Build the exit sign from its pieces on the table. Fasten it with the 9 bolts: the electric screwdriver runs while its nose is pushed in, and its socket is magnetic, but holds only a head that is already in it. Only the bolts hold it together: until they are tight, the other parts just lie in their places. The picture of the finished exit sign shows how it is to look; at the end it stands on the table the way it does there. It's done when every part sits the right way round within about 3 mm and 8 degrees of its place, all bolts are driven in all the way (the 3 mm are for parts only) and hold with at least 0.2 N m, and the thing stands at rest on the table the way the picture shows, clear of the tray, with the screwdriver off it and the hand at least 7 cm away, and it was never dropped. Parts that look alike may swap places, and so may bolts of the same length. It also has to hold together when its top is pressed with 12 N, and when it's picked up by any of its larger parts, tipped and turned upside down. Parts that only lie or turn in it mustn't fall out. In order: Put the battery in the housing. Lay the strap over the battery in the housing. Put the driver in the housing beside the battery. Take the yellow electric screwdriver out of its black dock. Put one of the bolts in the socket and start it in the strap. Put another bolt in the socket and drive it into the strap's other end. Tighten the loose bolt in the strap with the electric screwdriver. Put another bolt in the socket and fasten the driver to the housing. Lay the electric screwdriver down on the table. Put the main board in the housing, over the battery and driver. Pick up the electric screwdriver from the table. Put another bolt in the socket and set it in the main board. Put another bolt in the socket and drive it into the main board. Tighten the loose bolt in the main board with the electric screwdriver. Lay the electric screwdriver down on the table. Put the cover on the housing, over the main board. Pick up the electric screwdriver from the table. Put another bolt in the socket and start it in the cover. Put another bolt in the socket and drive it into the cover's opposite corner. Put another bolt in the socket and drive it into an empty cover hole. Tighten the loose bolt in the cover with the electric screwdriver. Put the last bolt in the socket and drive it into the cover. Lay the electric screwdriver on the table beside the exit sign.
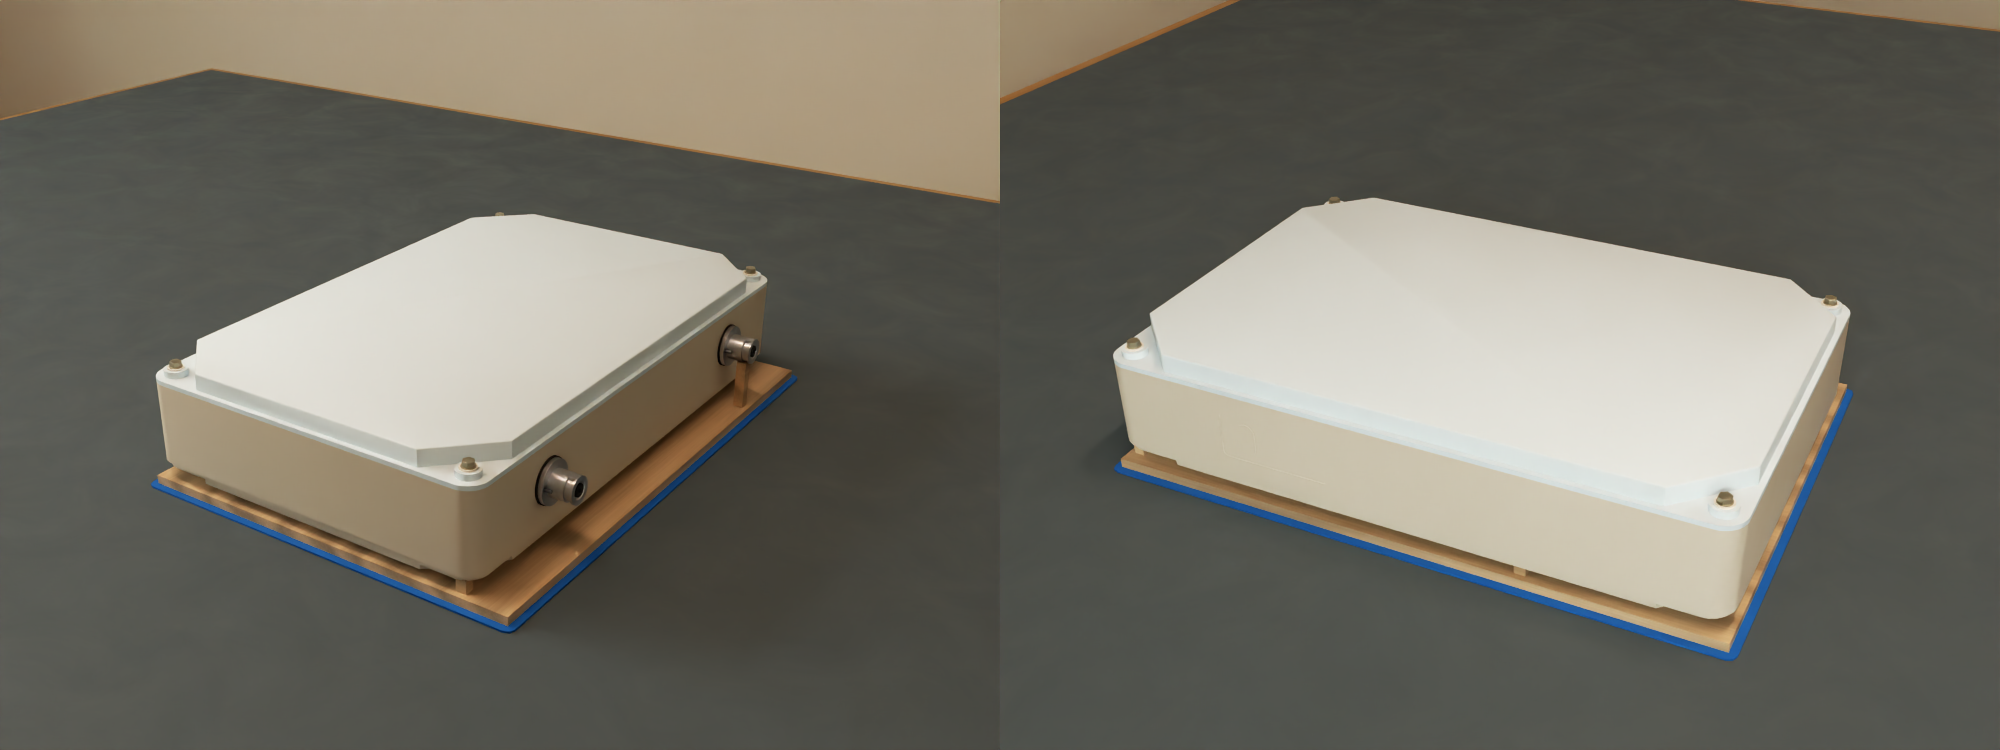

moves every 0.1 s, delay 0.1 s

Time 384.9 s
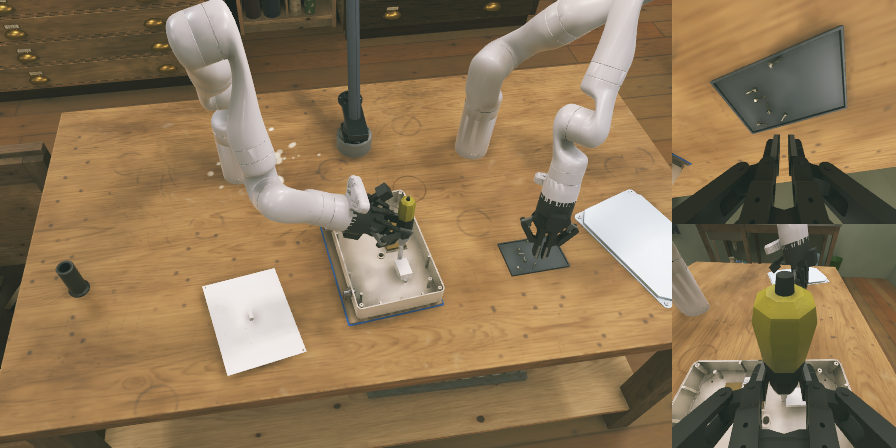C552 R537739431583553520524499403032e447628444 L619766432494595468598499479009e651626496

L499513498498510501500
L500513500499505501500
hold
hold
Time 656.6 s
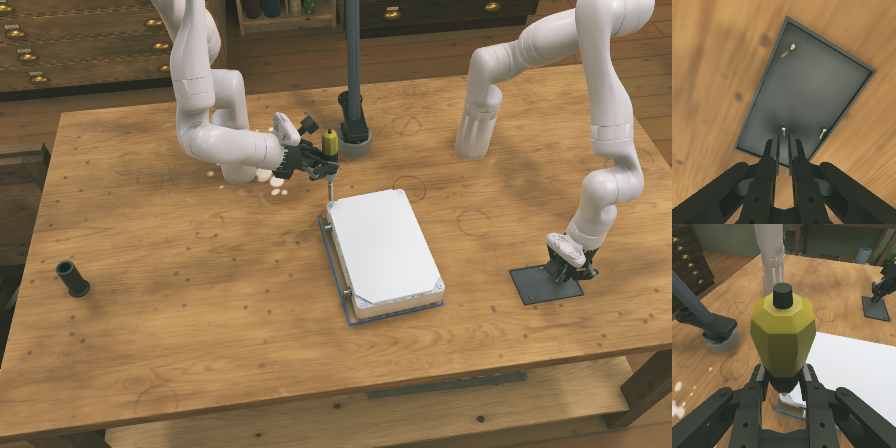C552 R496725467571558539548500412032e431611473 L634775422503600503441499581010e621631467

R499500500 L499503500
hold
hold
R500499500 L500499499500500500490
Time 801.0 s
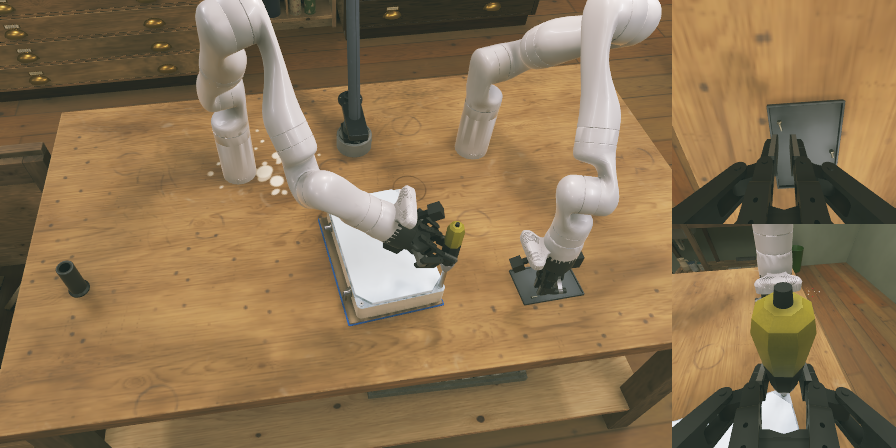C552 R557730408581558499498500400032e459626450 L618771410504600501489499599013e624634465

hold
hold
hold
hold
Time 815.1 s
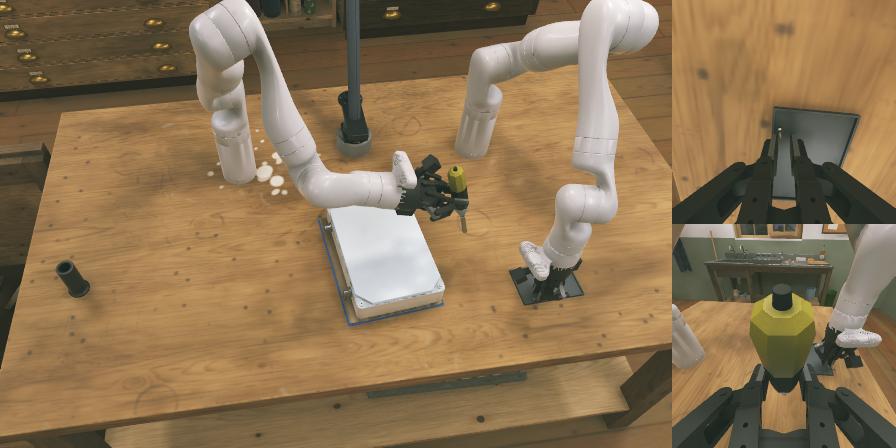C552 R565722438591536521523498403032e456629446 L619774410503600502474499596014e623636462

L508486504500507502500
L506492503500505502500
hold
hold
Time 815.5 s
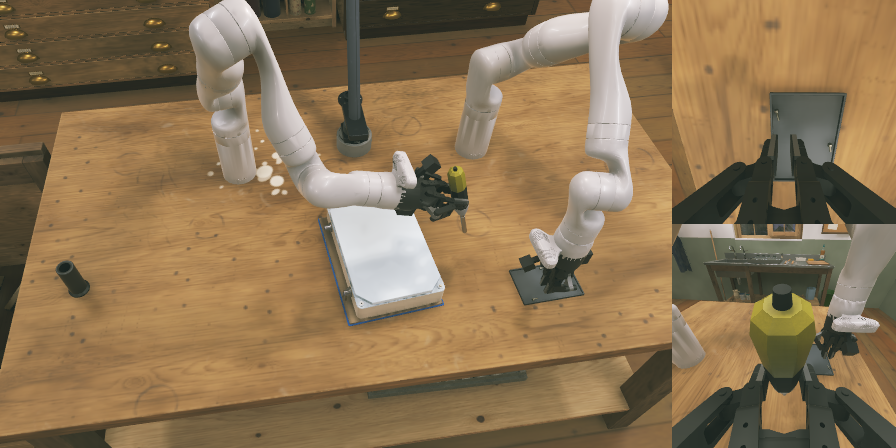C552 R565722438591536521523498403032e456629446 L621769411501600500482500598014e628633468

hold
hold
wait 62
L499501500
L494506496
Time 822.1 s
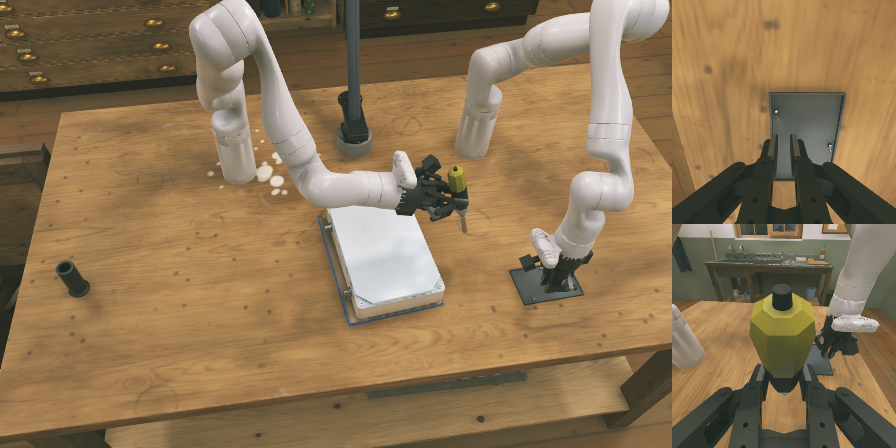C552 R565722438591536521523498403032e456629446 L621769411500600501482499598014e628633468

L489511492
L487513491
L491511493
L494509498
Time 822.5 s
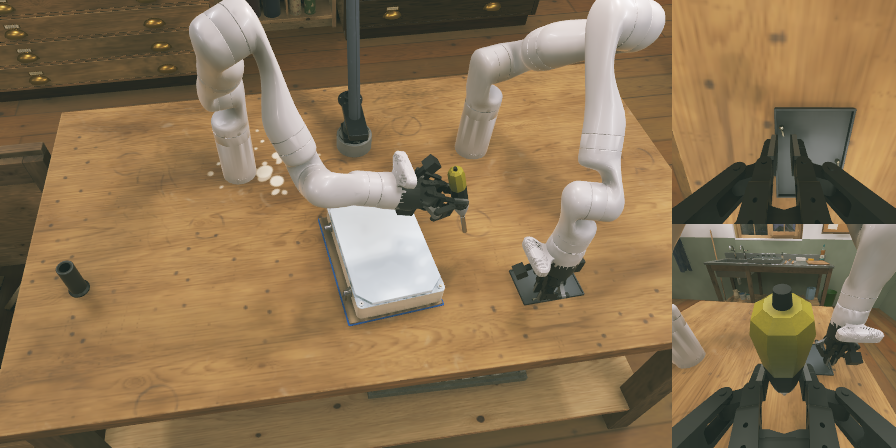C552 R565722438591536521523498403032e456629446 L617774408500600501482499598014e627636464

L497506501
L498503504
L499502507
L499502507
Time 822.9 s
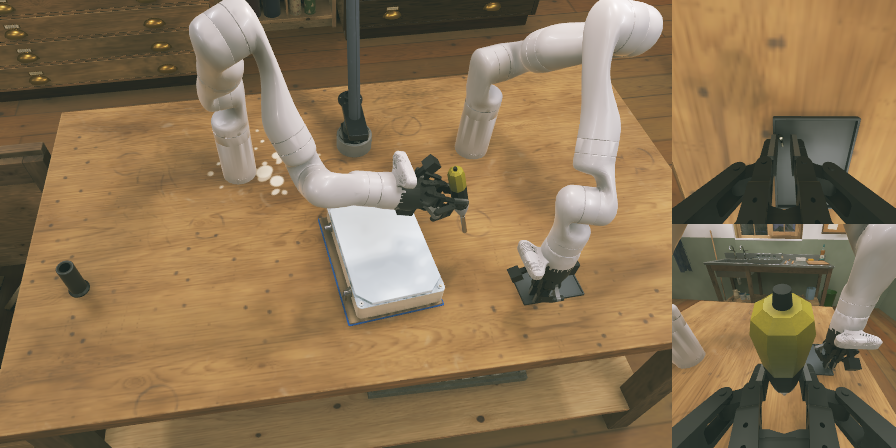C552 R565722438591536521523498403032e456629446 L616776409501600501482499598014e626637462

L500504508
L499504510
L499504514
L499500511
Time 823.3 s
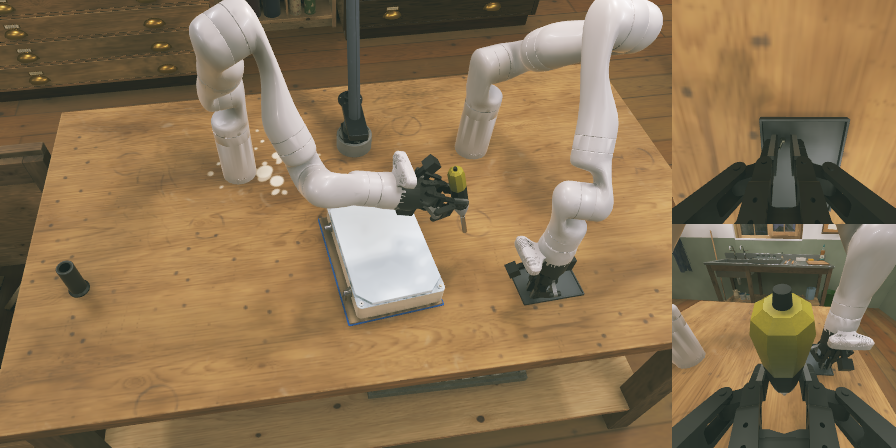C552 R565722438591536521523498403032e456629446 L615777412500600500482500598014e625636463

L498500511
L498495508
L499489503
L500485499
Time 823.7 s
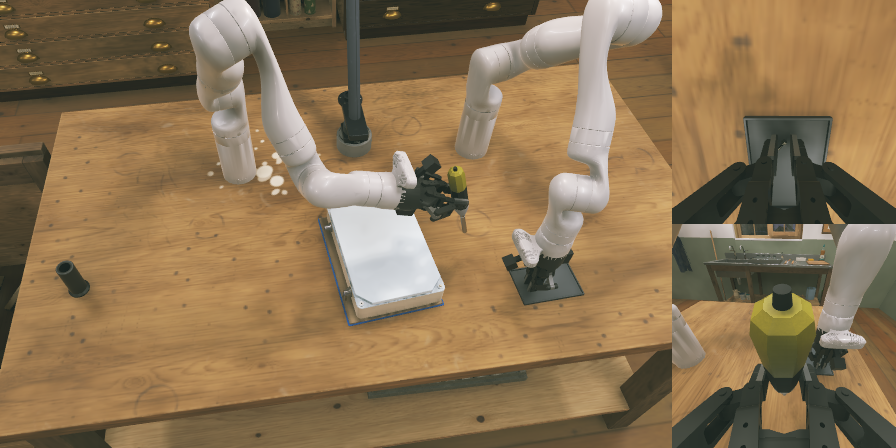C552 R565722438591536521523498403032e456629446 L615776416501600501482499598014e625634465

L501486497
L500491498
hold
hold
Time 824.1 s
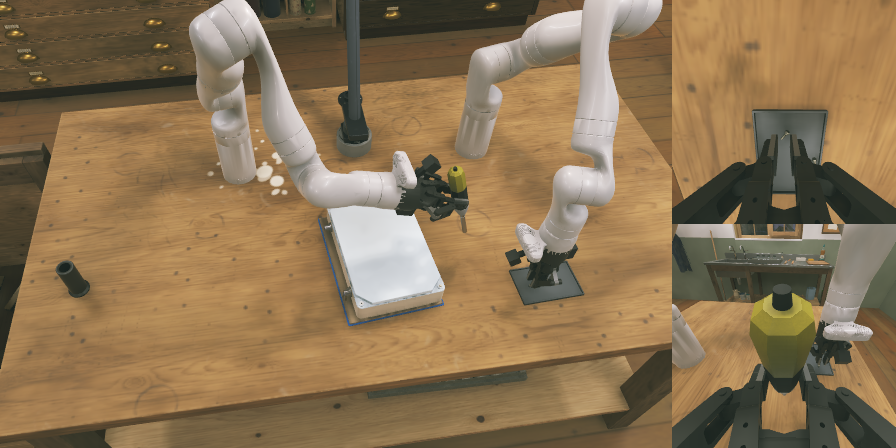C552 R565722438591536521523498403032e456629446 L615771416500600501482500598014e625631468

hold
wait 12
L501497499500503500496
L502493499500508500500
L503492499500512499500
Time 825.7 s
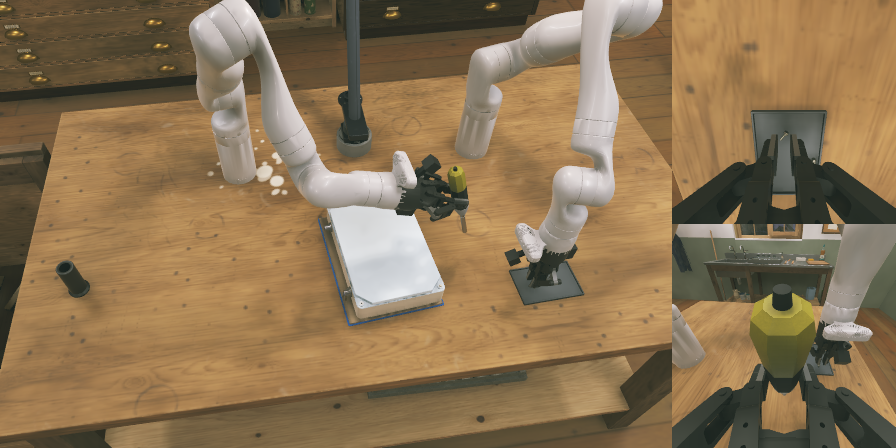C552 R565722438591536521523498403032e456629446 L615771416500600501484499599014e625631468

L503495500500516499505
L503498500500518499500
L504498500500519499500
L504499500500519499500
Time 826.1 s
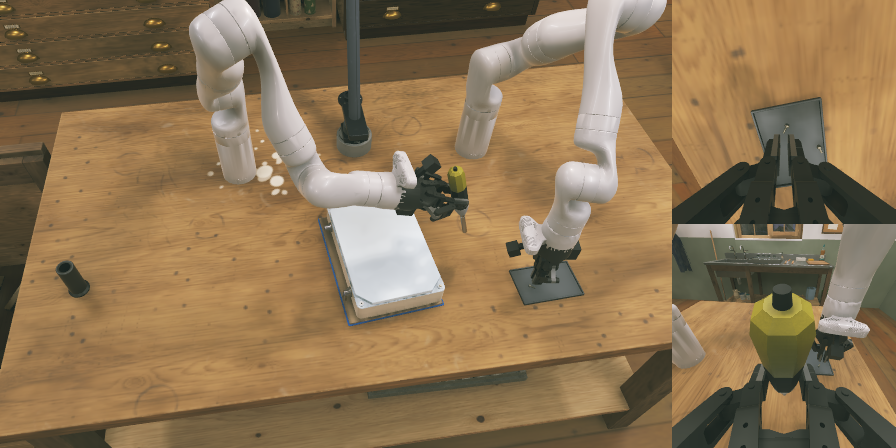C552 R565722438591536521523498403032e456629446 L616768415502600500506500600009e627631470

L505499499500519498500
L503504500500516499500
L503509499500511499500
L502511500500506500500
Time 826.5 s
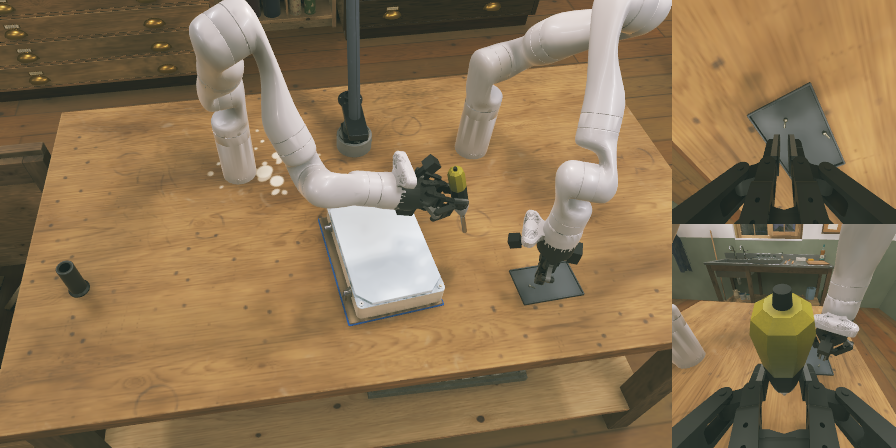C552 R565722438591536521523498403032e456629446 L617768415504600499532499595009e630631470

hold
hold
L500500500
hold
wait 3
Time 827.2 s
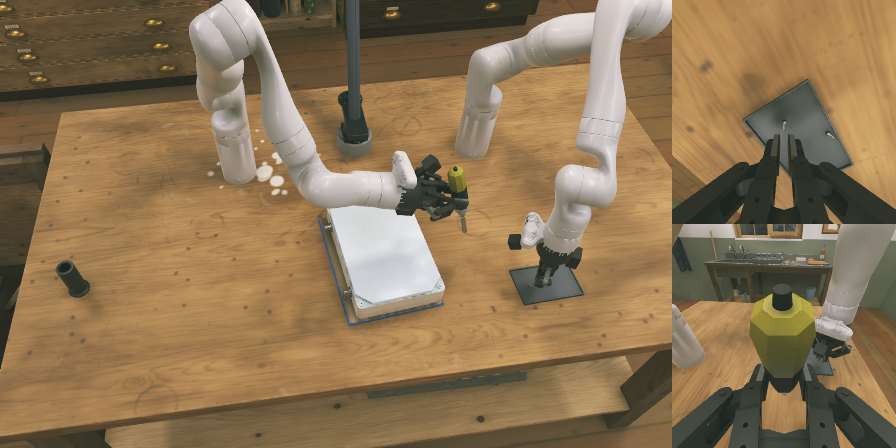C552 R565722438591536521523498403032e456629446 L618771415504600499537499593009e631633469

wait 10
L500503500
L500509501500501500500
L500512502
L500511500500501499500
L500507499
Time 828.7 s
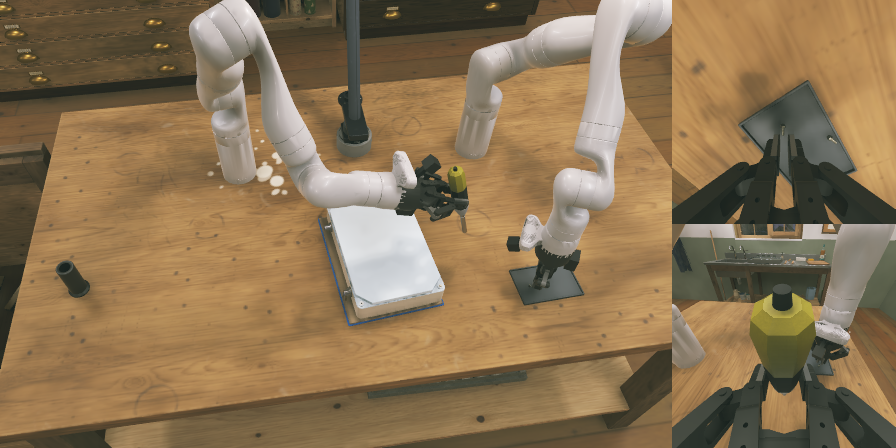C552 R565722438591536521523498403032e456629446 L617774416504600499538499592009e632635467

L499506500
L500504500
hold
L500501500
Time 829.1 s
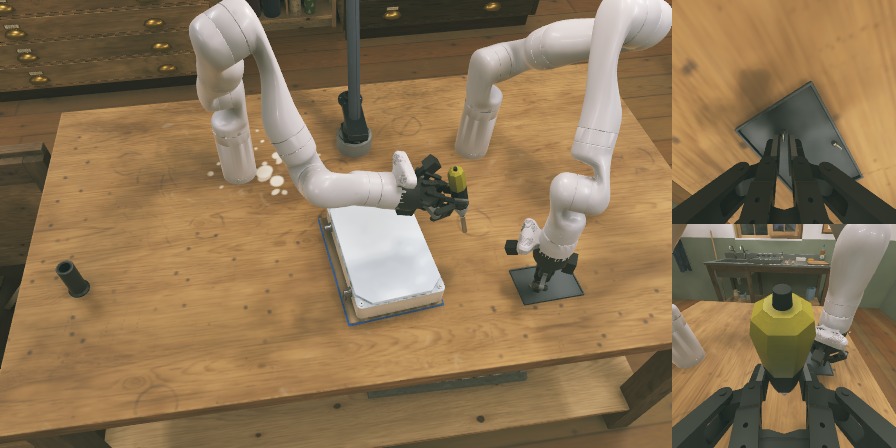C552 R565722438591536521523498403032e456629446 L617777415504600499539499592009e631636466

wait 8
L501500500
hold
hold
hold
hold
hold
L500500500500500500495
hold
L500500500500500500495
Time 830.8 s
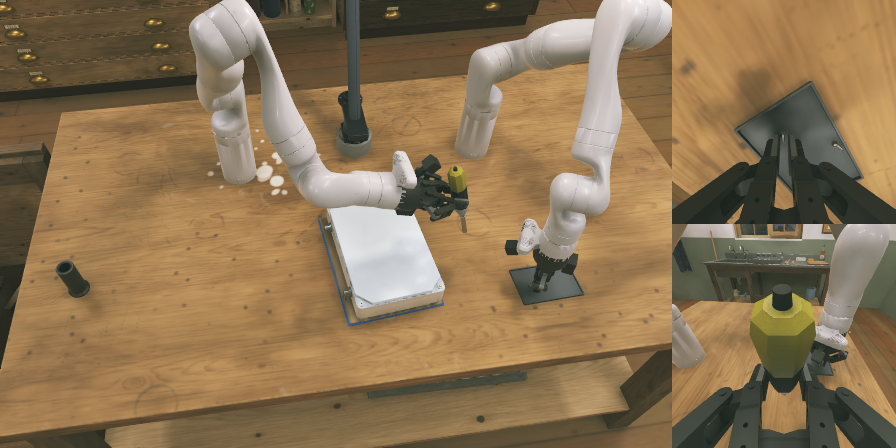C552 R565722438591536521523498403032e456629446 L618777415504600499539499592009e631636466

L500500500500500500490
hold
hold
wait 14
R500496500 L498494500500500501500
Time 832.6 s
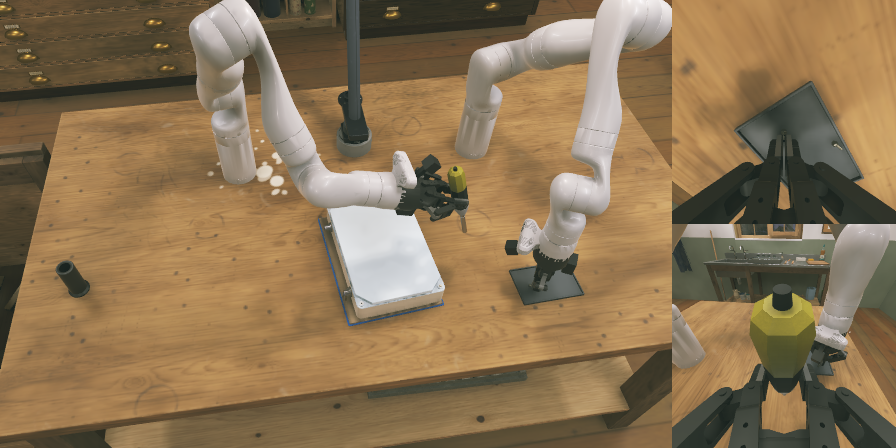C552 R565722438591536521523498403032e456629446 L617777415504600499539499592002e631636466

R501491500 L495486502501499503500
R502497499 L491483505503496507500
R504514499 L486489510505493513500
R504524499500499500500 L482495513506492516500
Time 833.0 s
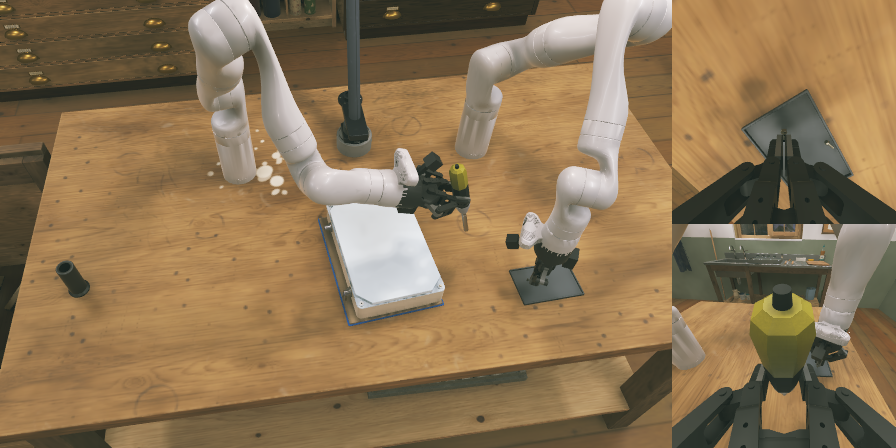C552 R566722438591536521523498403032e456628447 L615772417497600502535499594002e633634469

R503519500 L481499514505492517500
R501510500 L480500514505492518500
R501507501 L480500515504492518500
R501504500 L479500514504492518500
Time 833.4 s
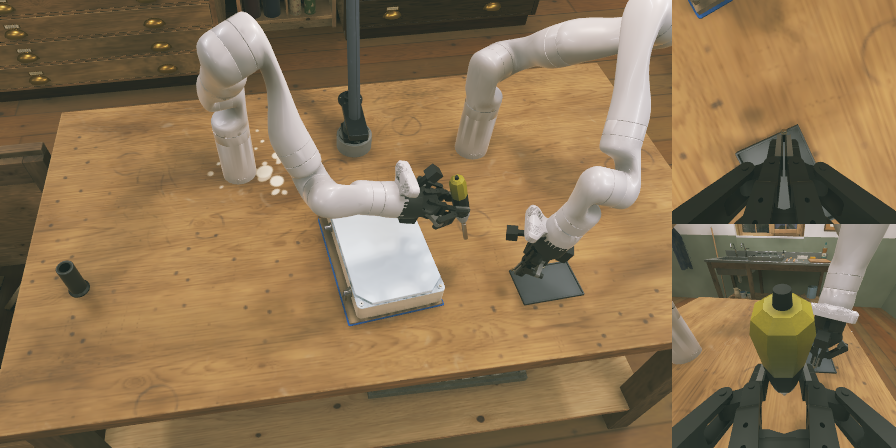C552 R567729438591536522524498403032e459634441 L606770423473596507524500597002e646639472

R501502500 L480500512503492518500
L481499512503492518500
R500500500 L481498512502492518500
L481497513502492518500
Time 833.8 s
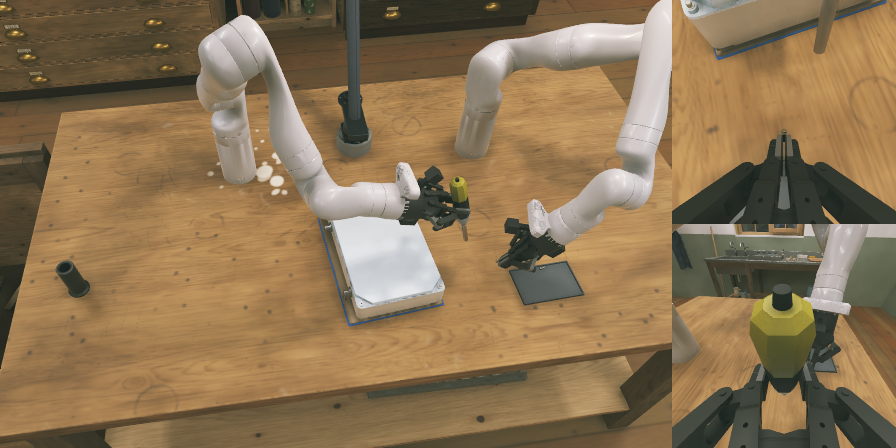C552 R567730438591536522524498403032e460635441 L598770428449586507513500599002e660646477

L483496513501492518500
L483497512501492518500
L482498511500492518500
L481498512499492517500
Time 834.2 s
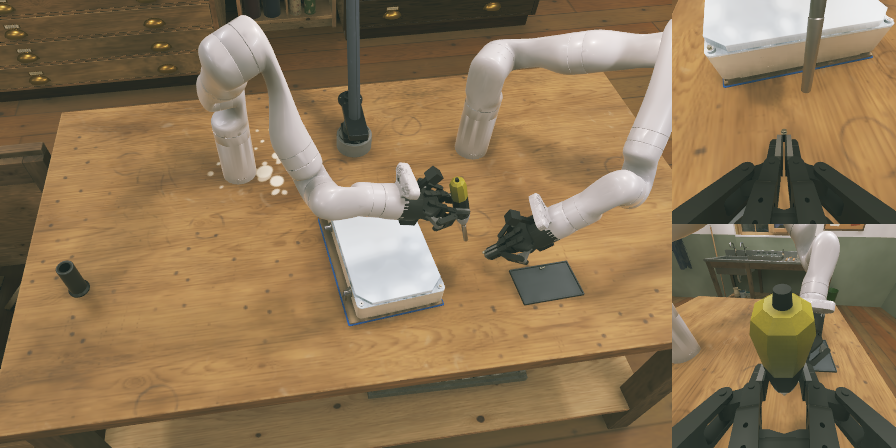C552 R567730438591536522524498403032e460635441 L590768433429570501501500600002e676658484

L482497512499492517500
L485497510499493515500
L488497508499495512500
L492498506499496508500
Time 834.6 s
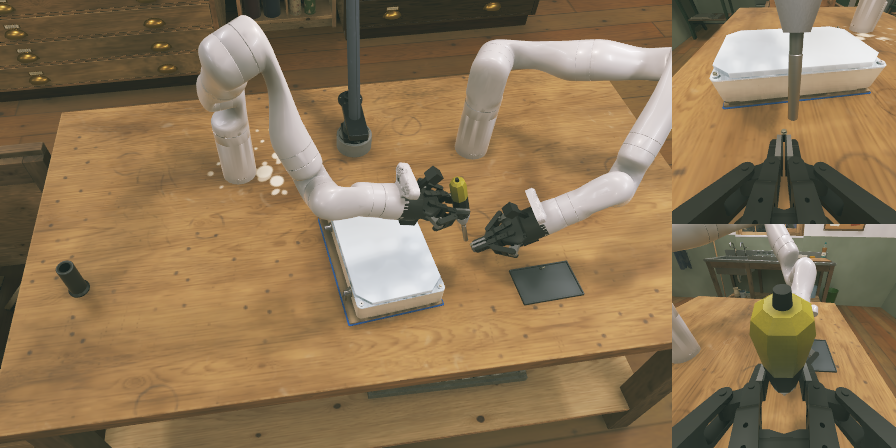C552 R567730438591536522524498403032e460635441 L584767437415553492490500600002e689675494

L494499504499497506500
L497500503
L498500502500499502500
L500500501
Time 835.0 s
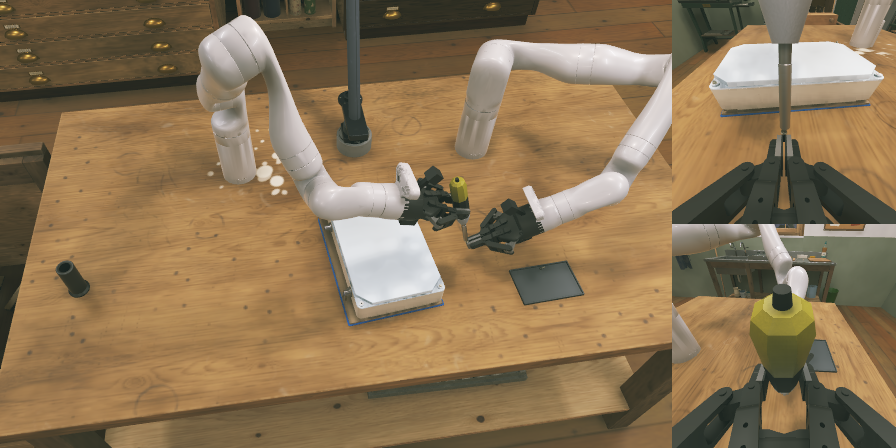C552 R567730438591536522524498403032e460635441 L581767439412546488487500599002e694684499

L500500501500500501500
hold
hold
hold
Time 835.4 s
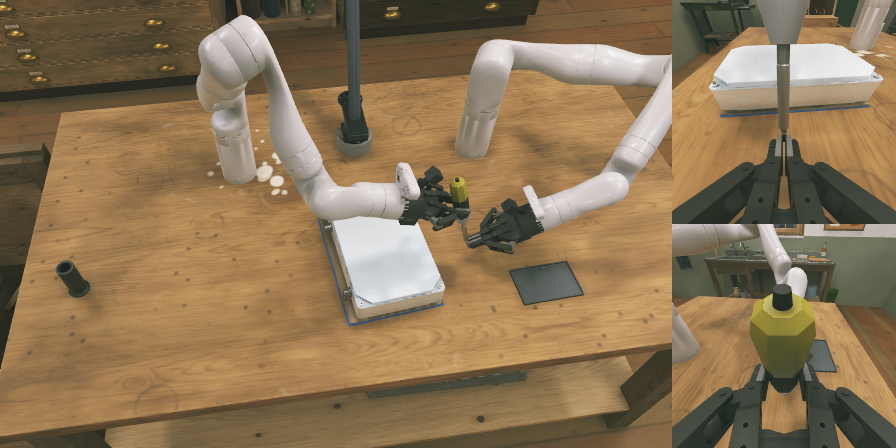C552 R567730438591536522524498403032e460635441 L581767439411545488487500599002e694685500

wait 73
R500501501
R501503501
R501505501
R501505500
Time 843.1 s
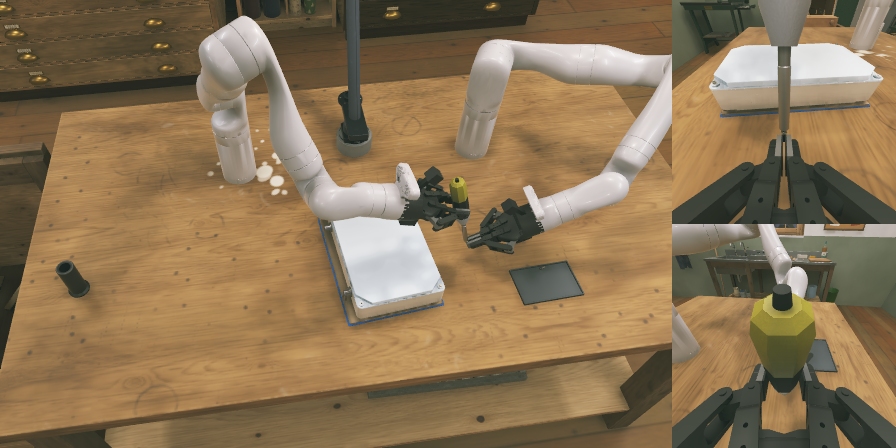C552 R567731438591536522524498403032e460635440 L581767439412545488487500599002e694685499

R501504500
R502503501
R501502501
R499503501
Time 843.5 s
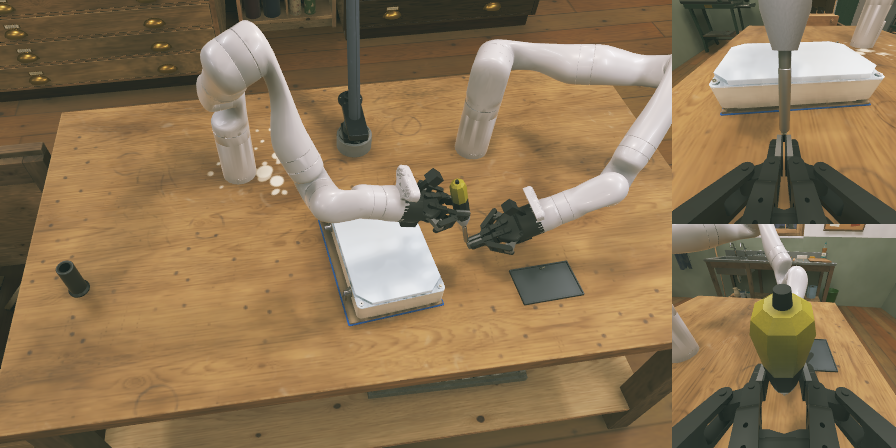C552 R568732438591536522524498403032e461636439 L582767439412546488487500599002e694685499

R499502500
R502502500
R502502500
R499502500
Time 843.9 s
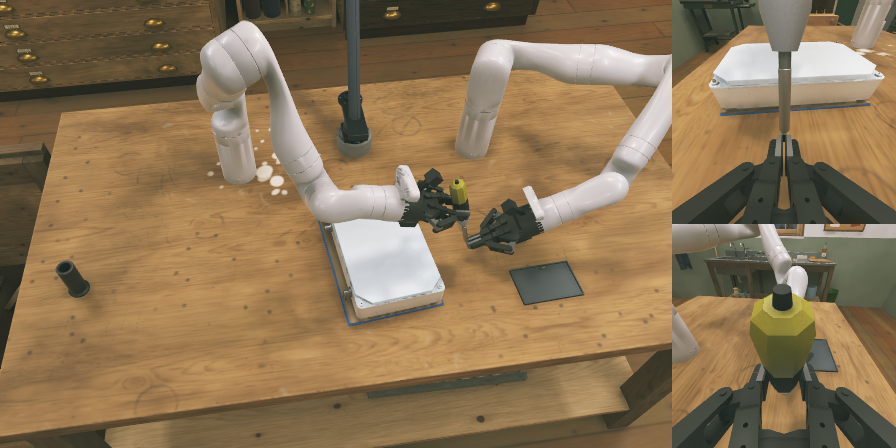C552 R568732438591536522524498403032e461636439 L581767439412546488487500599002e694685499

hold
R501502499
R501502499
R499502499
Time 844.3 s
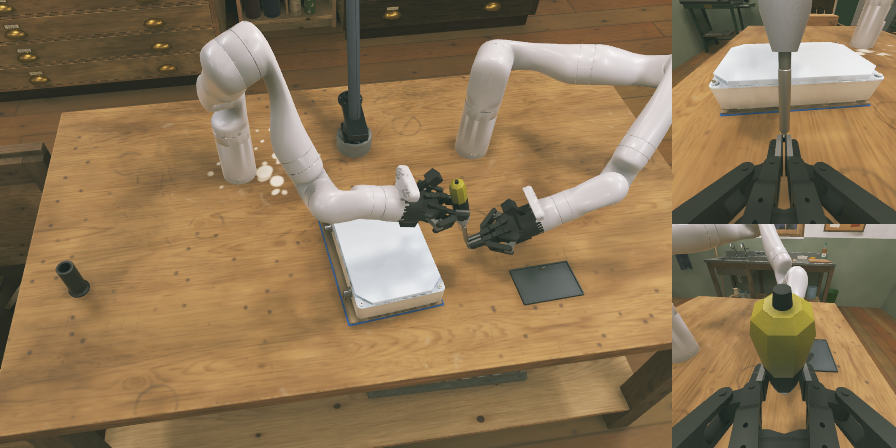C552 R568732438591535522524498403032e460636439 L581767439412546488487500599002e694685499

hold
hold
hold
hold
hold
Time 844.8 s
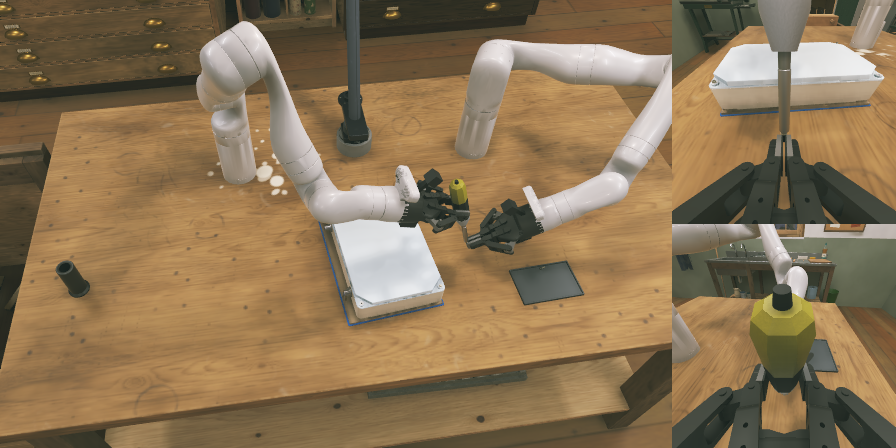C552 R567732438591535522524498403032e460636439 L581767439412546488487500599002e694685499

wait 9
R501503499
R502502499
R502502500
R499502500
R498503501
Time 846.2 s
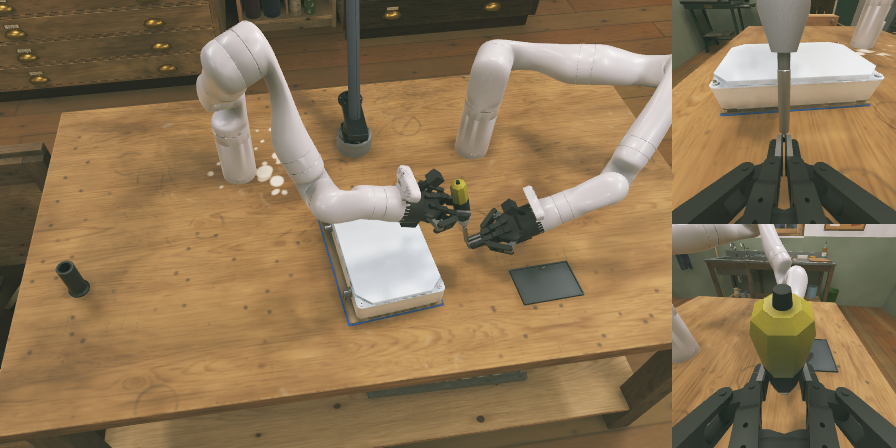C552 R568732438591536522524498403032e461636439 L581767439412546488487500599002e694685499

R501502501
hold
R500502501
hold
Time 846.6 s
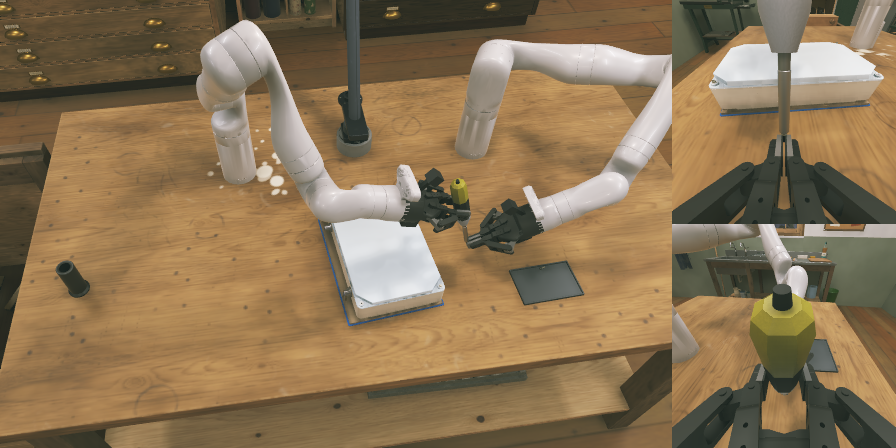C552 R568732438591536522524498403032e461636439 L581767439412546488487500599002e694685499

R501503501
hold
R499503501
R497502501
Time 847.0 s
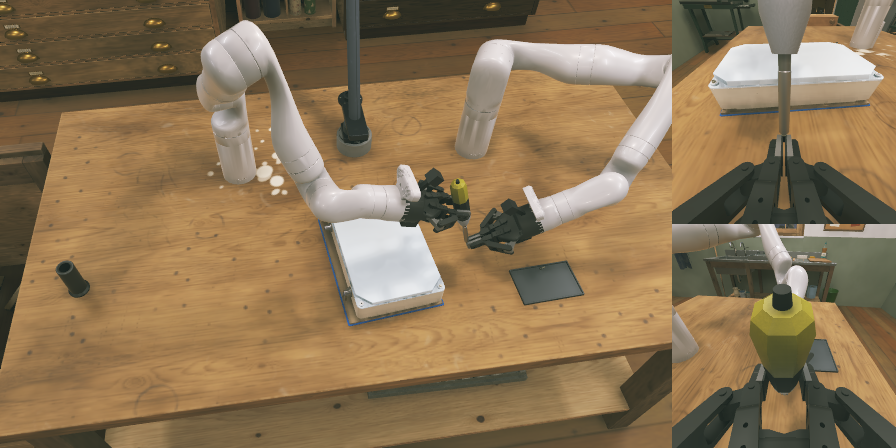C552 R568732438591536522524497403032e461636439 L581767439412546488487500599002e694685499

R499502501
hold
hold
R500502501
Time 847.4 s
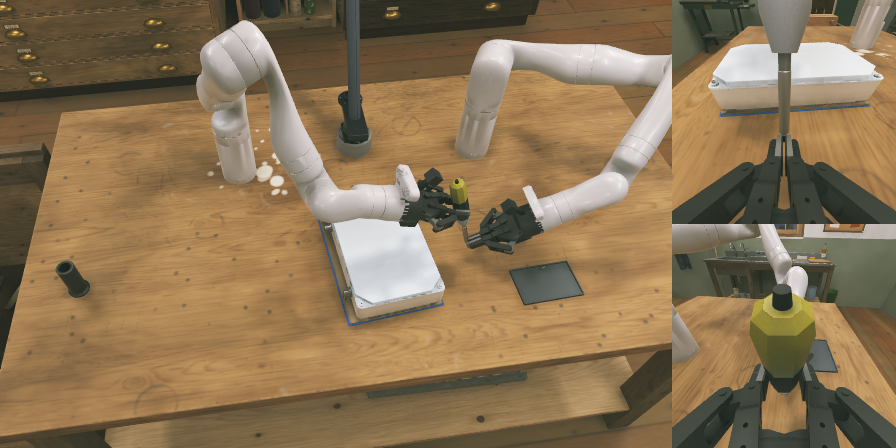C552 R568732438591535521524497403032e460636439 L581767439412545488487500599002e694685499

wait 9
R500502501
R501502501
hold
R500502500
R499502500
R501502500
R502502500
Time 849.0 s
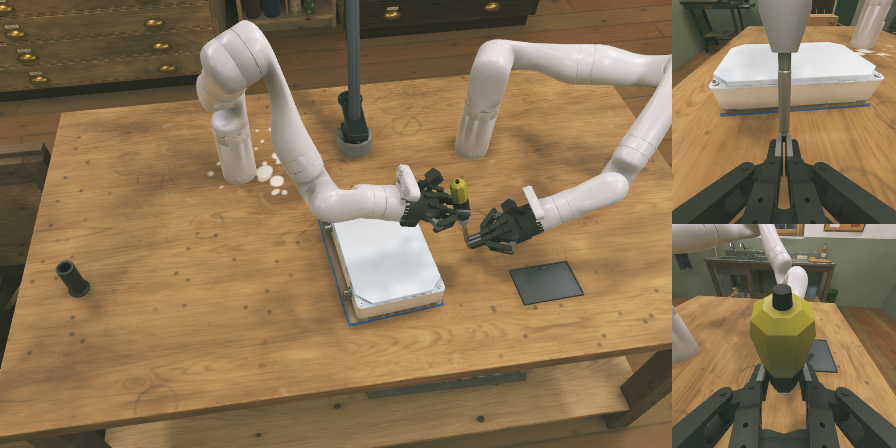C552 R568732438591535522524497403032e461636439 L581767439412545488487500599002e694685499

R500502500
R498502499
R499502499
R501502499
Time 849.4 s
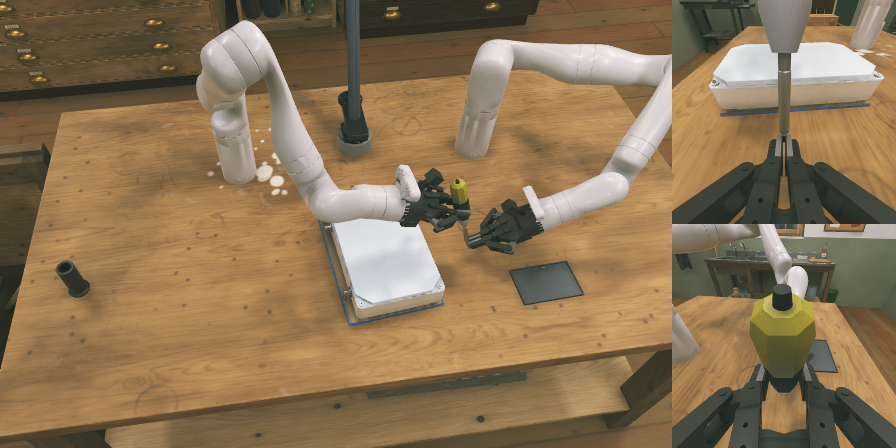C552 R568732438591535522524497403032e461636439 L581767439412545488487500599002e694685499

R500502499
R499503499
R499502499
R500502498
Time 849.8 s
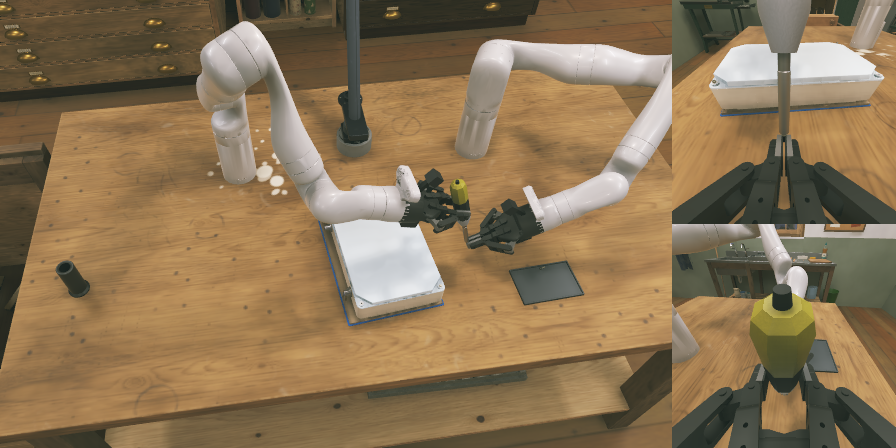C552 R568732438591535522524498403032e461637439 L581767439412546488487500599002e694685499

hold
R501502499
hold
hold
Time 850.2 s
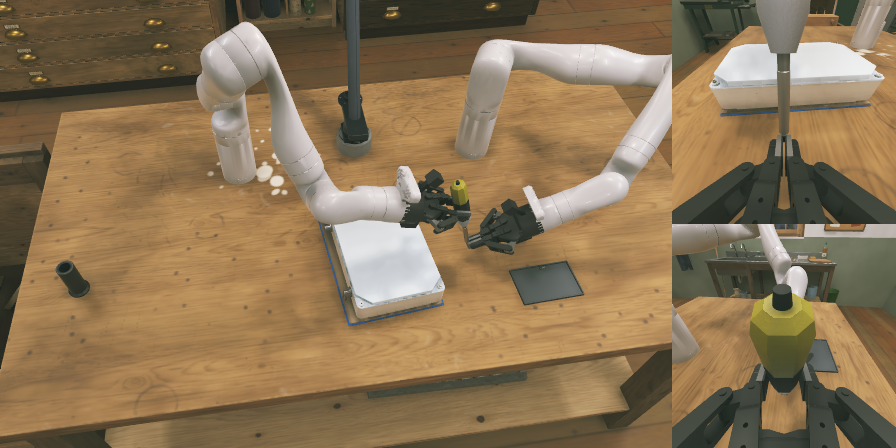C552 R568732438591535522524498403032e461637439 L581767439412546488487500599002e694685499

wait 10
R501502499
hold
R498502500
hold
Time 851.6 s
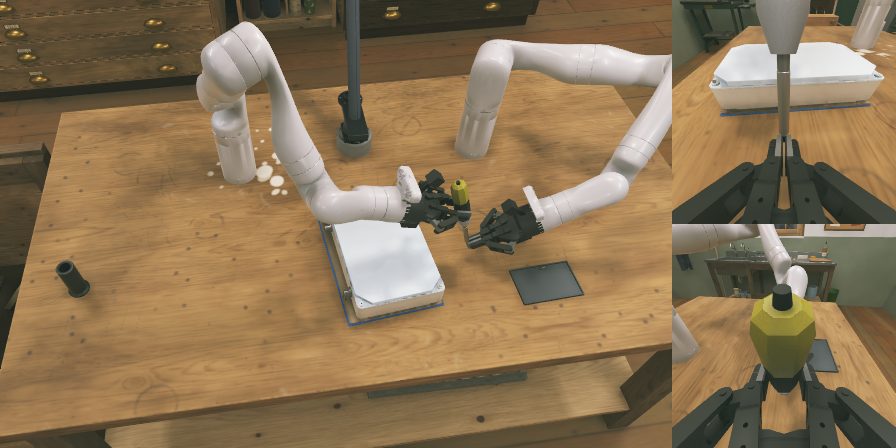C552 R568732438591535522524498403032e461637439 L581767439412546488487500599002e694685499

R500502500
hold
R499502500
hold
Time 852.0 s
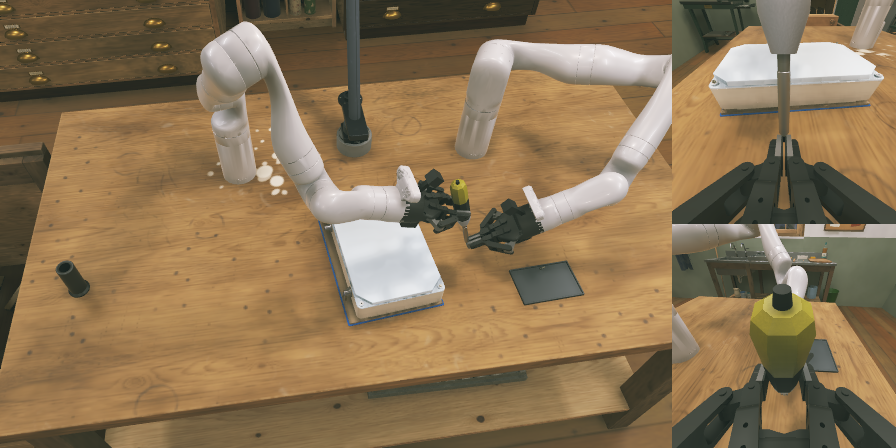C552 R568732438591535522524498403032e461637439 L581767439412546488487500599002e694685499

R500502500
R501502501
R499503501
hold
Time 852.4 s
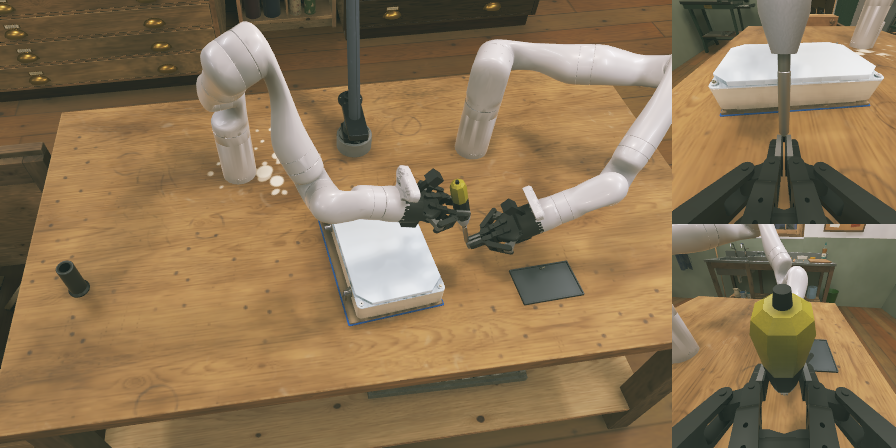C552 R568732438591535522524498403032e461636439 L581767439412546488487500599002e694685499

R499502500
R501502501
hold
hold
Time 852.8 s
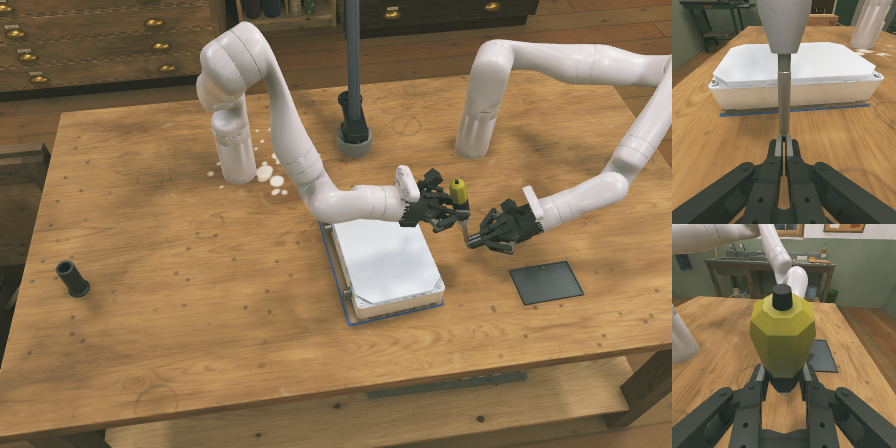C552 R568732438591535522524497403032e461636439 L581767439412546488487500599002e694685499

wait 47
R500503500
R501505499
hold
hold
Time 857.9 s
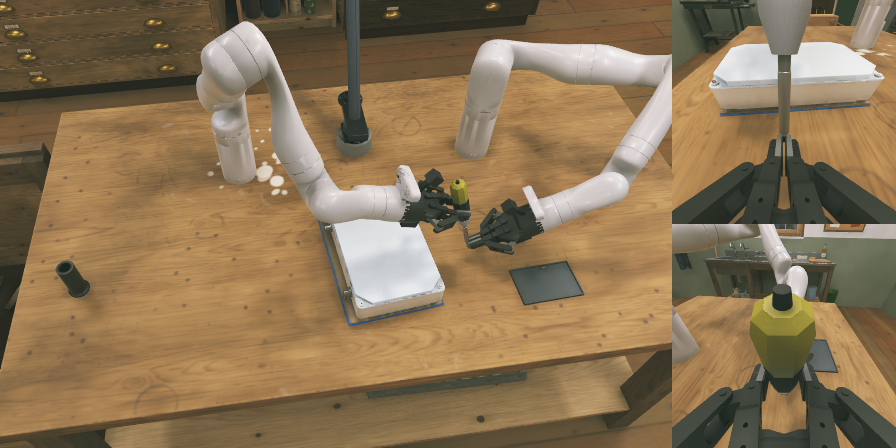C552 R568732438591535522524497403032e461637439 L581767439412546488487500599002e694685499

hold
R500503500500501500500
R500501500
R499498500
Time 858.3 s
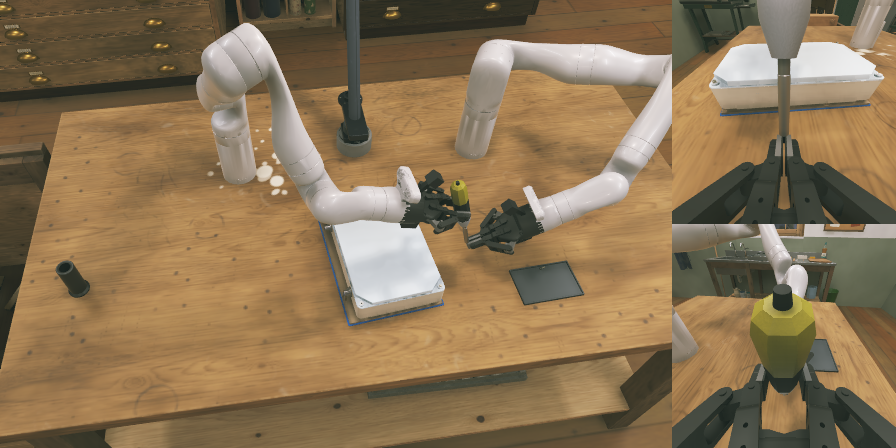C552 R568733438591535522524498403032e461637439 L581767439412546488487500599002e694685499

hold
R500499500
hold
hold
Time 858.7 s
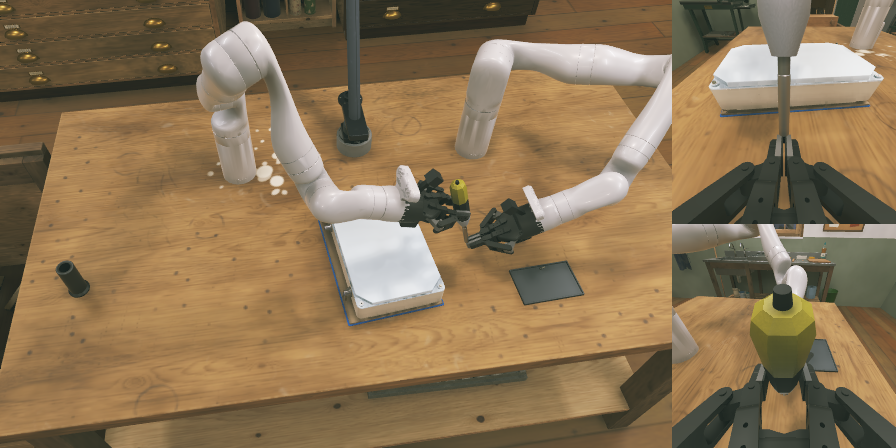C552 R568732438591535521524498403032e461637439 L581767439412545488487500599002e694685499

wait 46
L500500500500500500514
L500500500500500500507
hold
hold
